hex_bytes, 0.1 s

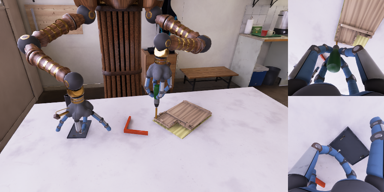R -309 600 713, 0 100 1, -3 -1 100, 0, tips 0 -7 162, 132 0 168, 0 7 162, -132 0 168. L 79 448 835, -3 100 -1, 97 3 23, 29, tips 0 25 177, 29 1 179, 5 -24 178, -20 -1 176. Base. Camera 629, 1 48 88, 100 -1 0

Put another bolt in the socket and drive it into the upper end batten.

800800800800800800FFF800800800800800800800800800800800800800800800800800800EDB800800800800800800800800800800800800800800800
